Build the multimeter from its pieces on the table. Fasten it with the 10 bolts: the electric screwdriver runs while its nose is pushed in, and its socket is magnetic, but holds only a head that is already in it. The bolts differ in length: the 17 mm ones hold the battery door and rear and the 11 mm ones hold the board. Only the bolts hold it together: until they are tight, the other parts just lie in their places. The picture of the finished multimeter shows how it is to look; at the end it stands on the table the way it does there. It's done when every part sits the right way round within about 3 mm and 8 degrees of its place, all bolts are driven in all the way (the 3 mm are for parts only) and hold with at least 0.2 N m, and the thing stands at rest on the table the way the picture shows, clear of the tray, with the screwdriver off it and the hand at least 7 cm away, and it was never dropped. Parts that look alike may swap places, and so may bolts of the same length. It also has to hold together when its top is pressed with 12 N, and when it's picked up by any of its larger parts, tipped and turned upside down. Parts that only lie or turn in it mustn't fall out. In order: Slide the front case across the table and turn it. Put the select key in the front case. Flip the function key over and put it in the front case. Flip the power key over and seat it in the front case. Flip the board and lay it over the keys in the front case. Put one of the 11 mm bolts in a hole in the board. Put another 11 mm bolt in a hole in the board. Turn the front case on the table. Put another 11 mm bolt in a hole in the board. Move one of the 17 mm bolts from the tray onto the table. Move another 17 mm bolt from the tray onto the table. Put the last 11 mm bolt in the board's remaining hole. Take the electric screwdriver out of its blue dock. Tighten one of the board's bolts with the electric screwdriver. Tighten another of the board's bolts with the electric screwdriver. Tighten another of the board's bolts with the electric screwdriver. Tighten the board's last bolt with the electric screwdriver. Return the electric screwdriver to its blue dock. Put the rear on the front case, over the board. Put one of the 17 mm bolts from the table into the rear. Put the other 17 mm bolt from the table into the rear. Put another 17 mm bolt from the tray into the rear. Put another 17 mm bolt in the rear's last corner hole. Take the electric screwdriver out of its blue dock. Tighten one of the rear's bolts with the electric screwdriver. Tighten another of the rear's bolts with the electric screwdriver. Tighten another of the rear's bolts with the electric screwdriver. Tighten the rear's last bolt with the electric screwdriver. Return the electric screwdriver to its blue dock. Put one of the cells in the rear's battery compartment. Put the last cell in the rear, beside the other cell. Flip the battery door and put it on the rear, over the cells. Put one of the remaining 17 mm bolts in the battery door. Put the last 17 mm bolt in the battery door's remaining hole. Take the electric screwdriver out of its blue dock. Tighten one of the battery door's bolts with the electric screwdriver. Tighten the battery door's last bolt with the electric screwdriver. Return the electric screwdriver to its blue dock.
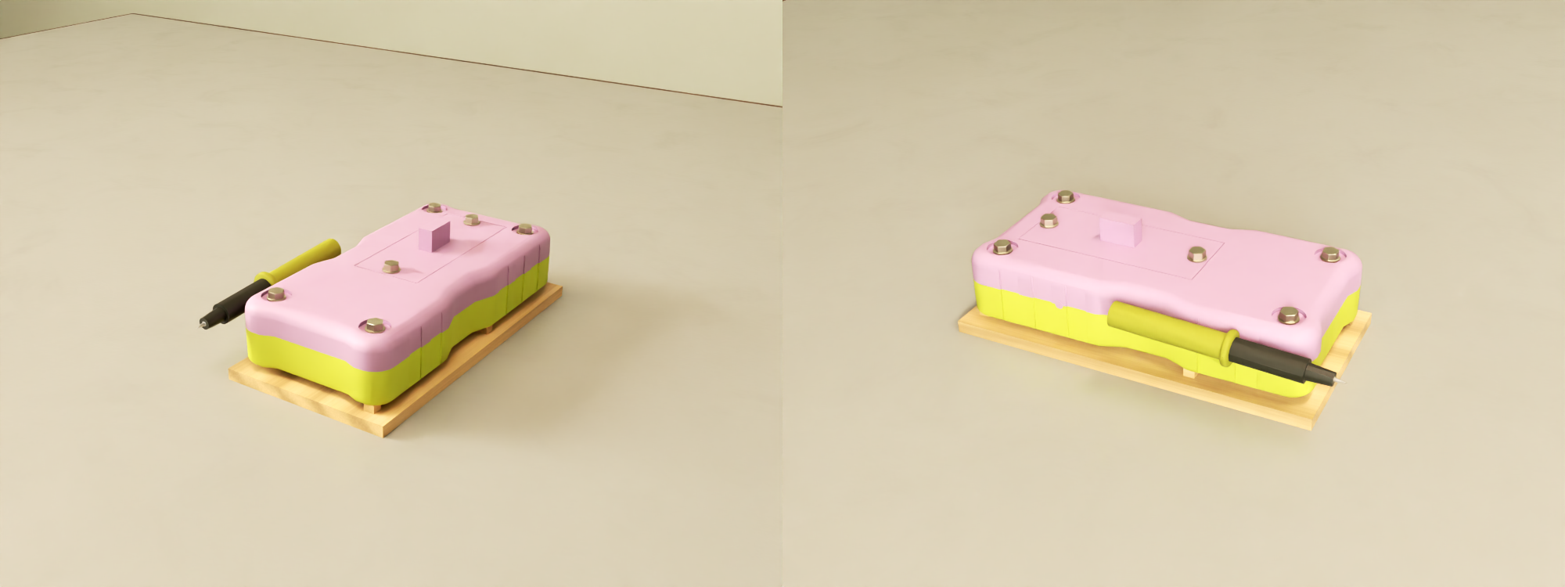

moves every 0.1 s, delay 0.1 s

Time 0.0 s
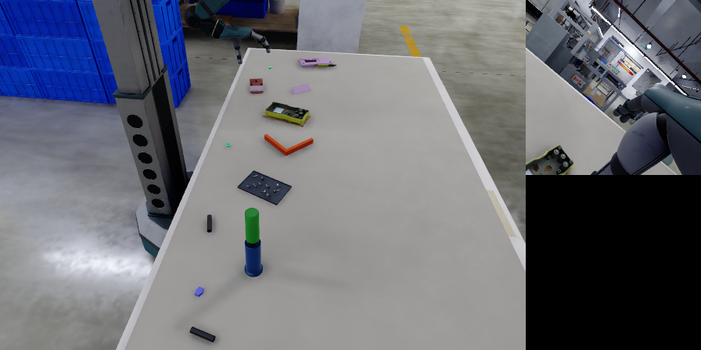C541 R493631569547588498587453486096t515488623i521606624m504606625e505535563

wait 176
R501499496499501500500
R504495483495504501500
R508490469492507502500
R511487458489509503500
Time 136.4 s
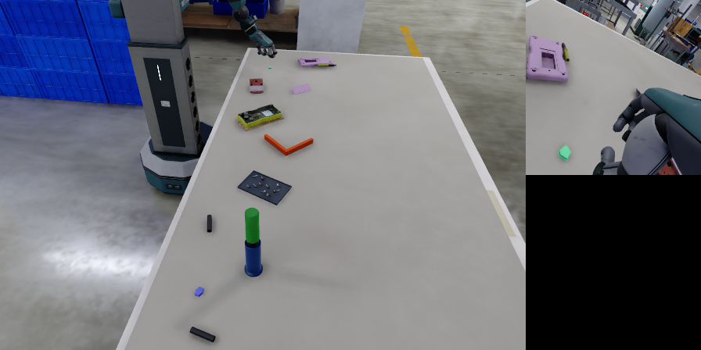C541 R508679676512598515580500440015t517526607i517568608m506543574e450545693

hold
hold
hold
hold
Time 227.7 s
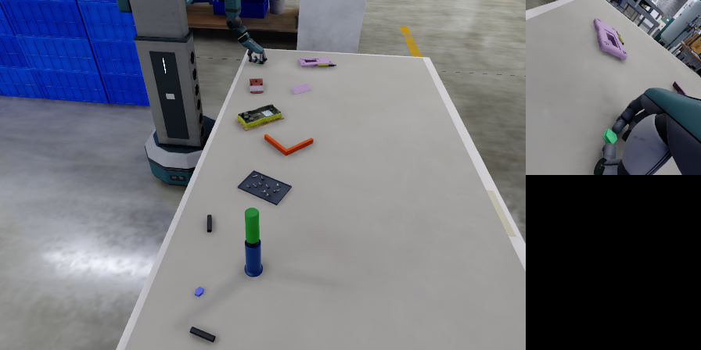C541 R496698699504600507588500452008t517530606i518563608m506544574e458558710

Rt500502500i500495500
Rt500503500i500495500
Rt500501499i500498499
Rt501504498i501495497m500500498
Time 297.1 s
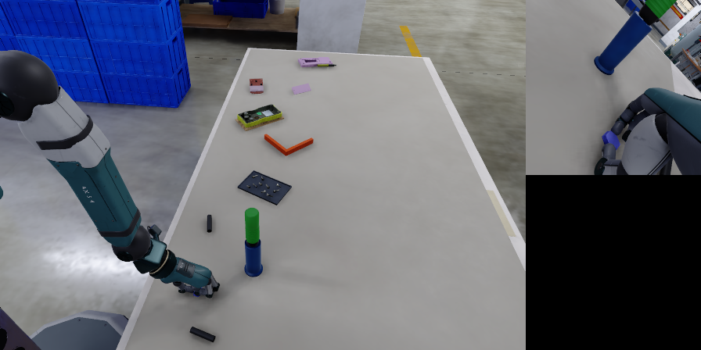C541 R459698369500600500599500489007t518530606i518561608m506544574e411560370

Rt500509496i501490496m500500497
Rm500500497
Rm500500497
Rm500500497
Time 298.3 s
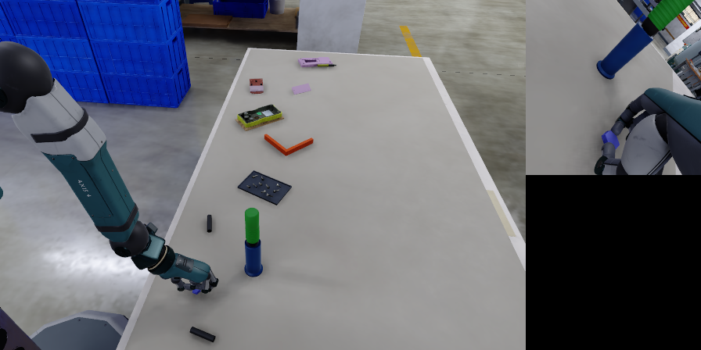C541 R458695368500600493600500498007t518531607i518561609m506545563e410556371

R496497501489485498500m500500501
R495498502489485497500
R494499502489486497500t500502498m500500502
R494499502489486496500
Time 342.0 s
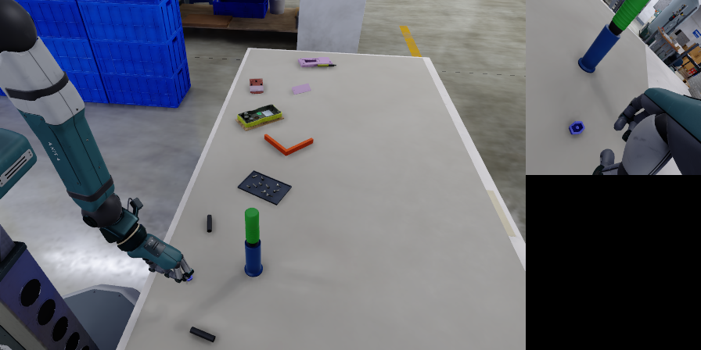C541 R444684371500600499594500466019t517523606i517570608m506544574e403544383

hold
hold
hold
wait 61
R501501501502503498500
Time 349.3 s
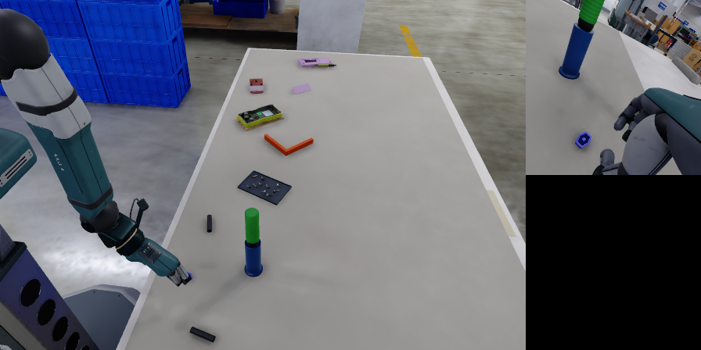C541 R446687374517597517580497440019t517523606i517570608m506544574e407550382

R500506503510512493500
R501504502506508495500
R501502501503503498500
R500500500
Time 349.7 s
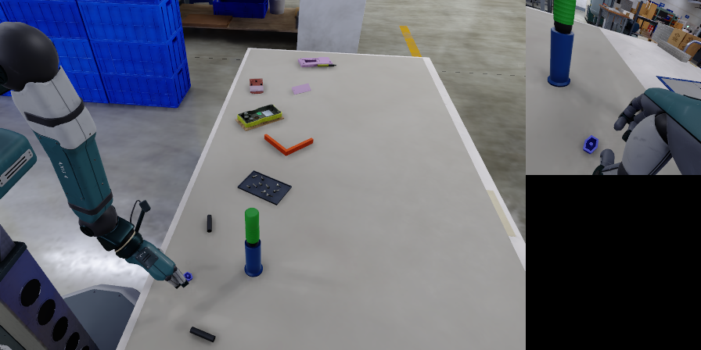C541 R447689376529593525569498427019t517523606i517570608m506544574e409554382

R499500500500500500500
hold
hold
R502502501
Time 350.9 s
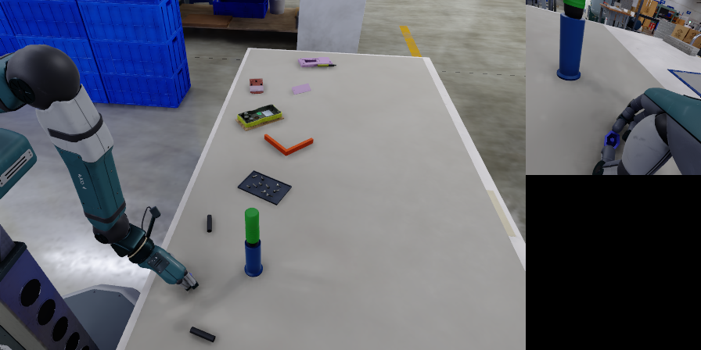C541 R452697380530591528569500428012t518528606i518565608m506544574e413563384

Rt500502500i500495500
Rt500499499i500499499
Rt500501499i501498498m500500498
Rm500500497
Rt500503499i500497499m500500497
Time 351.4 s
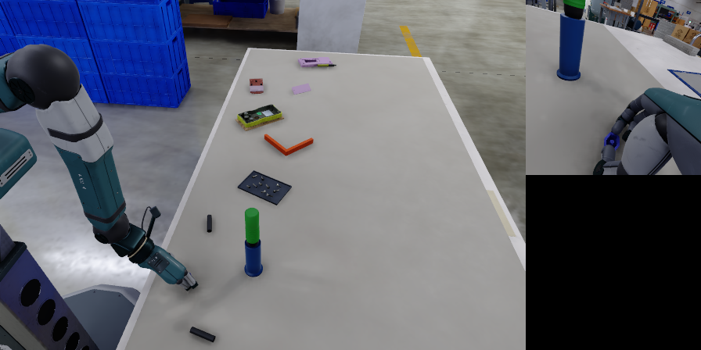C541 R452697380530591528569500428011t517527606i518562608m506544574e413563384

Rm500500497
Rm500500497
Rm500500497
Rm500500497
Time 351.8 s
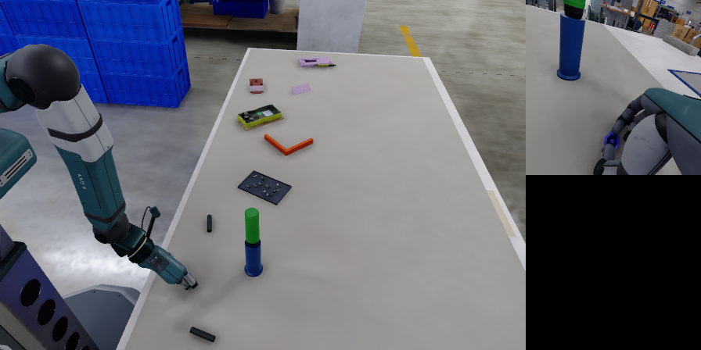C541 R451697380530591528569500428010t518529606i518563608m506544569e413563384

hold
R500500500497496502500
R501500500495493505500
R501499500494491506500
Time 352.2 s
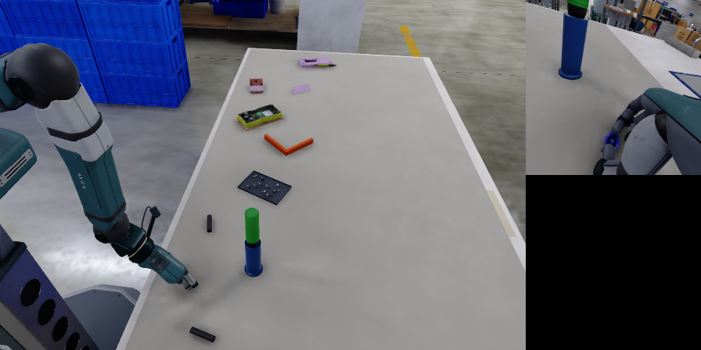C541 R451697380527593527572499430010t518529606i518563608m506544567e413562384

R501499500494491506500
R501499500493490505500
R500499500493490505500
R500499500493490505500
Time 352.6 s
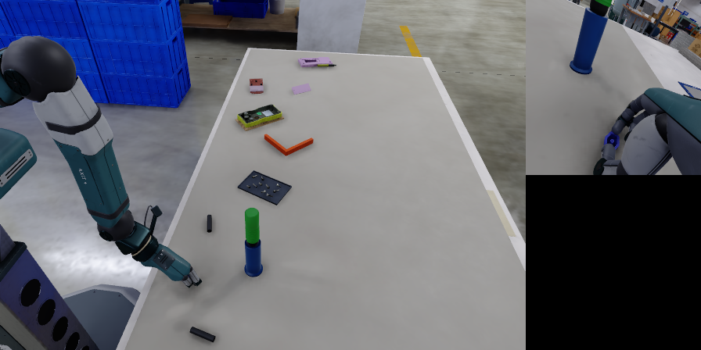C541 R451697379516597521580499440009t518529606i518563608m506544567e412560384

R501500501494490504500
R501500501494490504500
R501500500493490504500
R501500500493490503500
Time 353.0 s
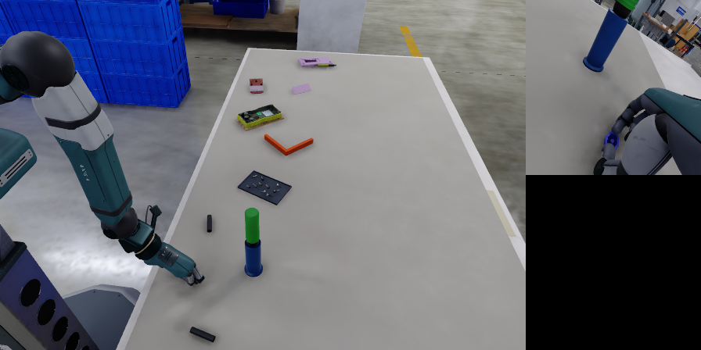C541 R451697379508599514587500451009t518529606i518563608m506544567e412558385

R500500500493490503500
R500500501493490503500
R500500501493490503500
R500500500493490503500
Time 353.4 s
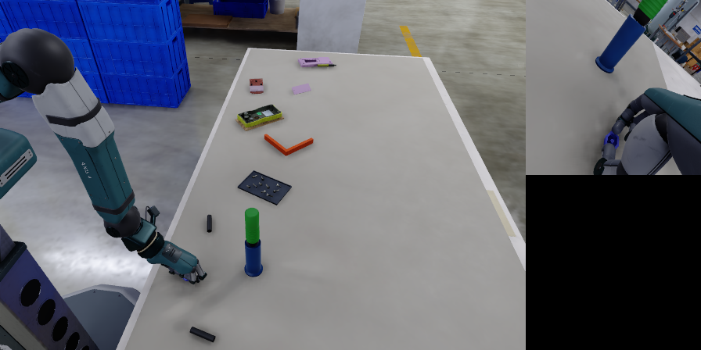C541 R451697379502600504594499466009t518529606i518563608m506544567e412557386

R500500500493490502500
R500500500493490502500
R500500501495492501500
R500500500497496501500
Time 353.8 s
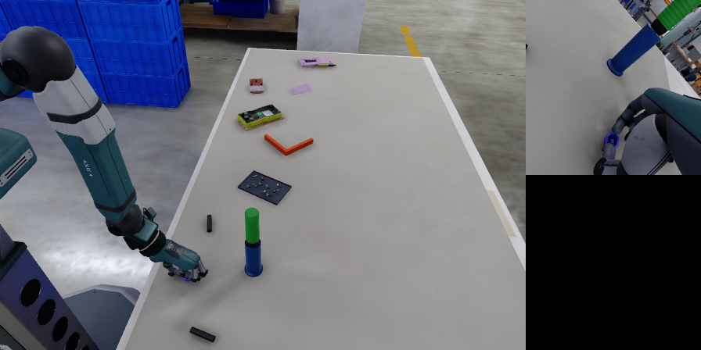C541 R451697378499600494598500480009t518529606i518563608m506544567e412557387

hold
hold
hold
hold
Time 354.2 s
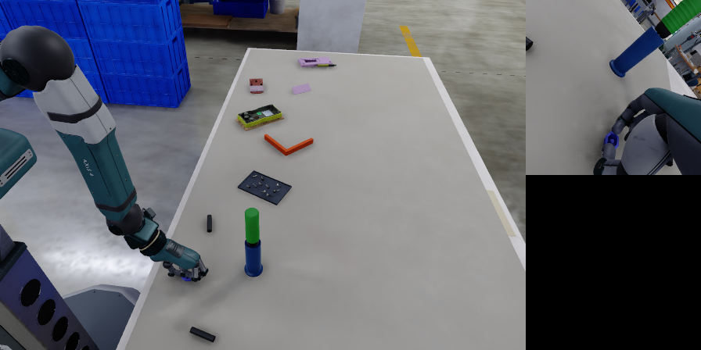C541 R451697378498600492598500482009t518529606i518563608m506544567e412557387

Rt499500500i500498500
Rt500499500i500501500
Rt500497501i500503500
Rt500495501i500505500
R500492500t499495501i499508500m500500502
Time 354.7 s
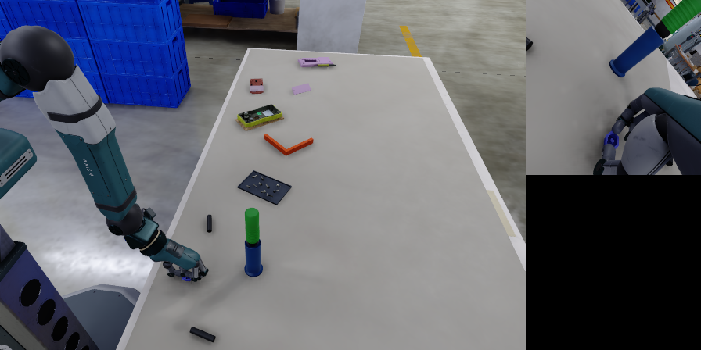C541 R451697378498600493598500482011t518528606i518564608m506544567e412557387

R500478499t499497500i499505500m500500505
R499469498m500500506
R498469497499500500500
R499477497m500500503
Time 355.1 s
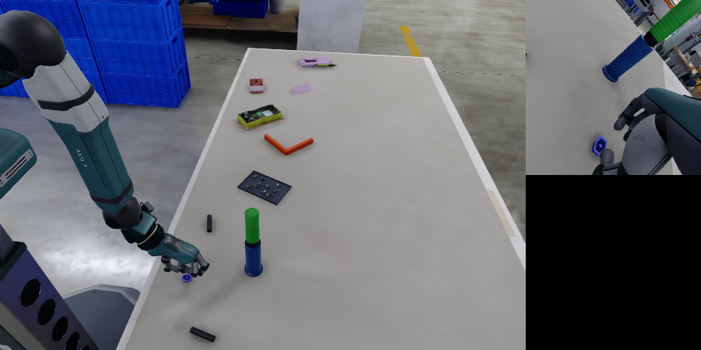C541 R451690378499600492598500482019t517523607i517570608m506544571e409550387

hold
hold
R500500500
hold
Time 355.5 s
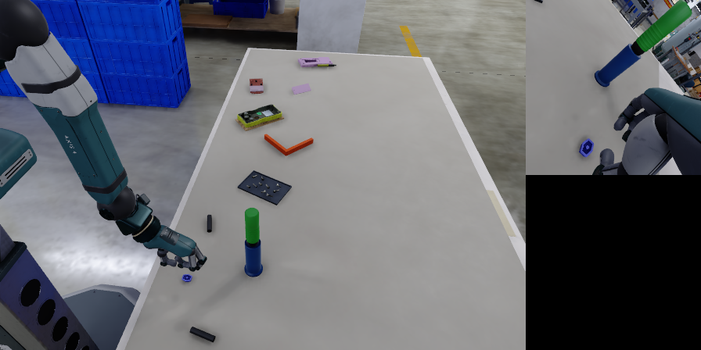C541 R450684377499600492598500482019t517523607i517570608m506544574e406545388

hold
hold
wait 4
R500504500
R500513500
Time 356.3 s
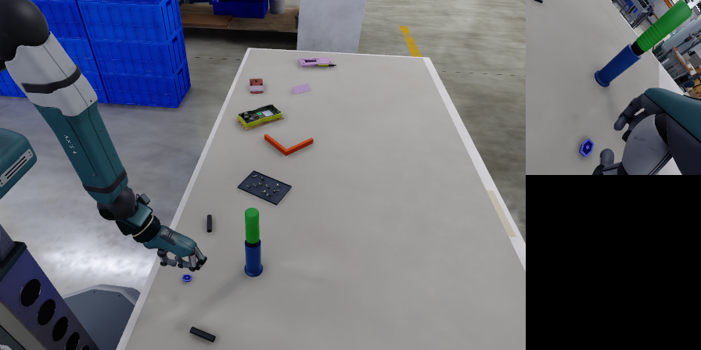C541 R450684377499600492598500482019t517523607i517570608m506544574e406545388

R500522501
R500527501501501500500
R499525501
R500520500
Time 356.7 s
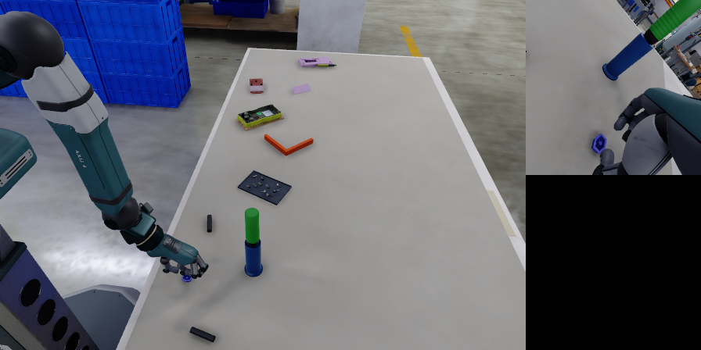C541 R450692377498600492598500482019t517523607i517570608m506544574e409552387

R500513500
hold
hold
Rt501505500i501495500
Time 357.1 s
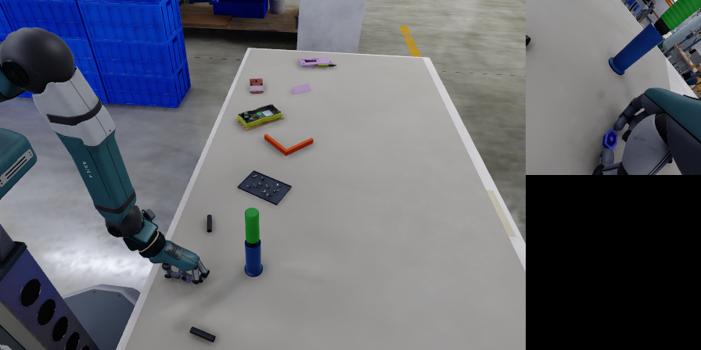C541 R450698377498600493598500481019t517523607i517570608m506544574e412557386

hold
Ri501495500
Ri500495500
Rt500502500i500495500
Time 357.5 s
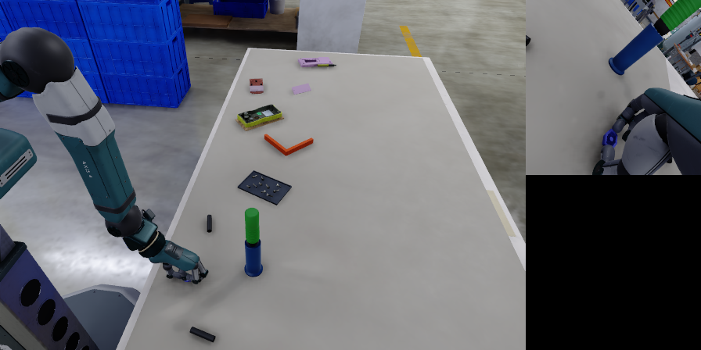C541 R450698377499600493598500481011t518528607i518565608m506544574e412557386

Ri501495500
Rt499500499i500498499
Rt500501498m500500497
Ri500498498
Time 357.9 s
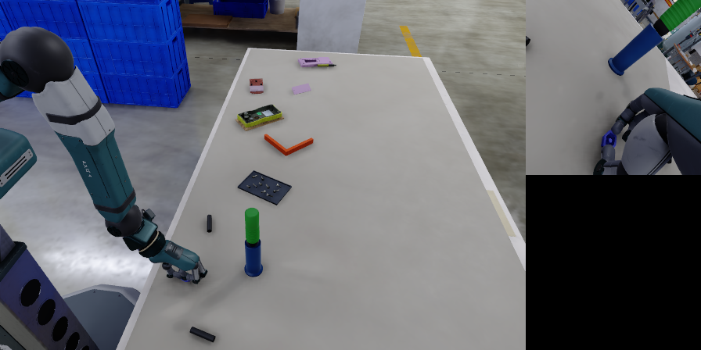C541 R451697377499600493598500481010t517528607i518562608m506544574e412557386

Rt501503499i501496499m500500497
Rm500500497
Rm500500497
Rt500502499m500500497
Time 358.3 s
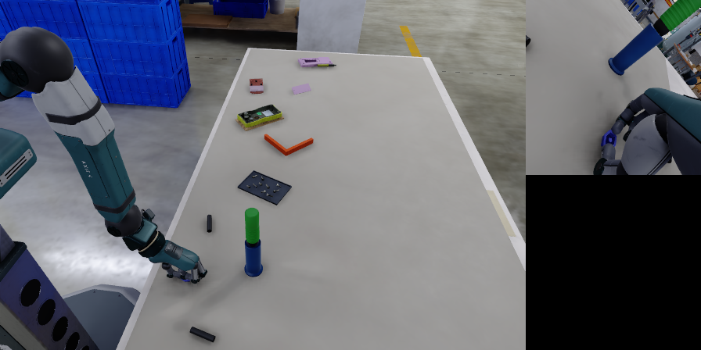C541 R450697377499600493598500481009t518529606i518562608m507544569e412557386

Rm500500497
hold
hold
Ri500496498
hold
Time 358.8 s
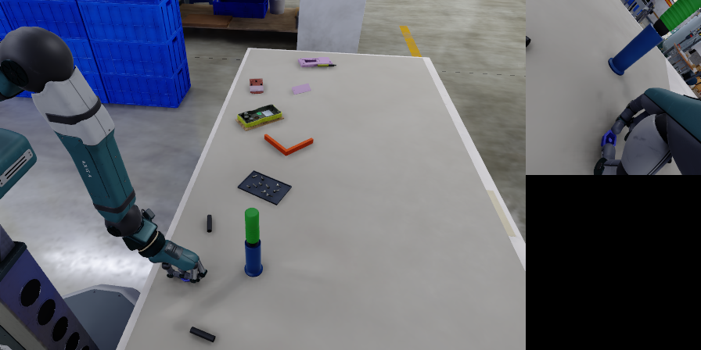C541 R450697377499600493598500481009t518529607i518562608m507544566e412557386

hold
hold
R500501500501501500500
R500501500503504499500
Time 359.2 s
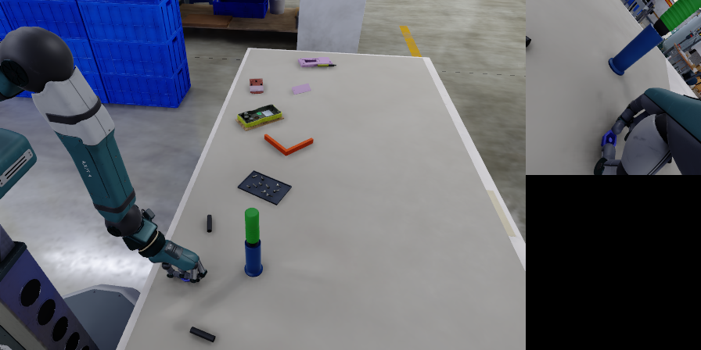C541 R450697377498600493598500481009t518529607i518563608m507544566e412557386

R500500500504506499500
R500498499505508499500
R500493499504507499500
R500484499
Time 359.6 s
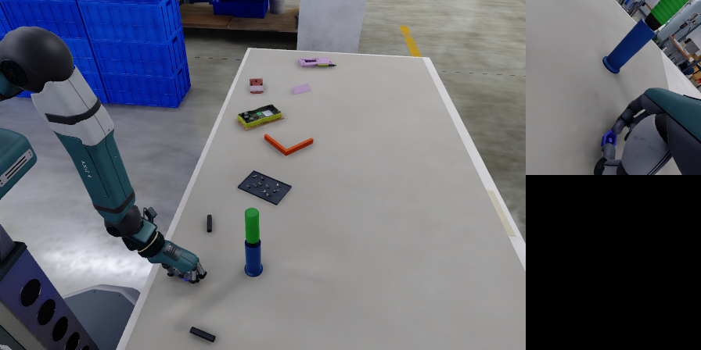C541 R450697378499600499596500472009t518529607i518563608m507544566e411557386

R500477500
R500474500500500500500
R499478501
R500488500
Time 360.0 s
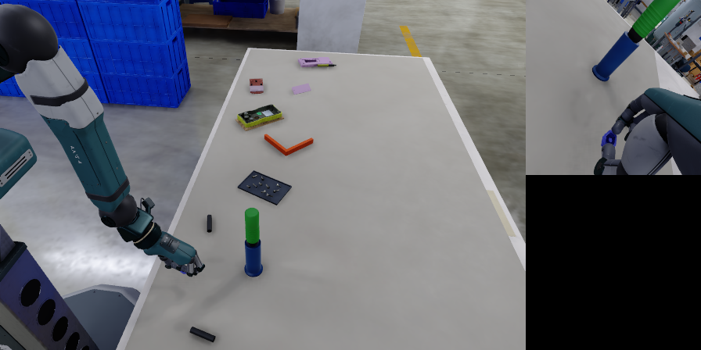C541 R450688378500600500596500471009t518529607i518562608m507544566e408549387

hold
hold
hold
hold
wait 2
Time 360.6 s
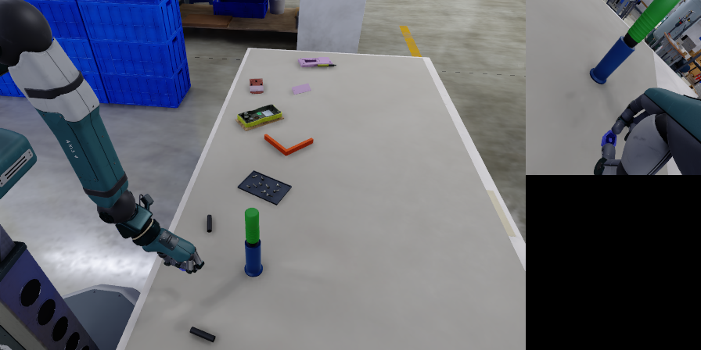C541 R450686378500600500596500471009t518529607i518562608m507544566e406546387

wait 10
Ri501495498
R500498502
R502490508500498500500
R505483516500496500500
R510486531500492500500
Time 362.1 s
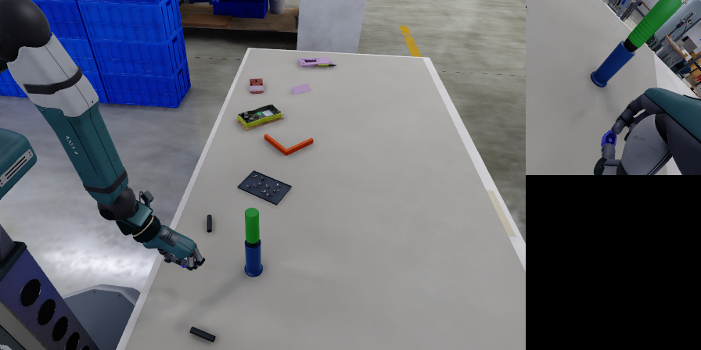C541 R451683380500600500596500473009t518529607i518562608m507544566e406545388

R514495545500488500500
R516500552499486500500
R515501554500487500500
R514500554500487500500
